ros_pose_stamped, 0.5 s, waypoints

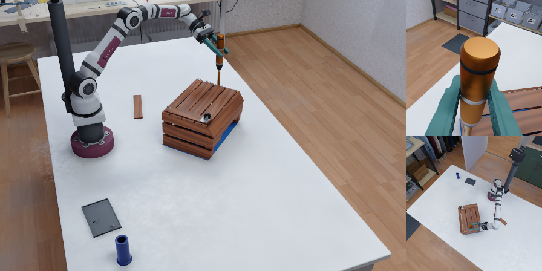R 568 19 321, 43 -78 -46, -87 -49 1, 31. Camera -82 -1475 1144, 28 74 -61, 94 -35 2
pose: {position: {x: 0.5682, y: 0.0186, z: 0.3215}, orientation: {x: 0.739, y: -0.429, z: 0.447, w: 0.266}}
gripper: {position: 0.0308}

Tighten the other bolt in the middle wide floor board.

pose: {position: {x: 0.5680, y: 0.0181, z: 0.3167}, orientation: {x: 0.739, y: -0.431, z: 0.446, w: 0.264}}
gripper: {position: 0.0012}
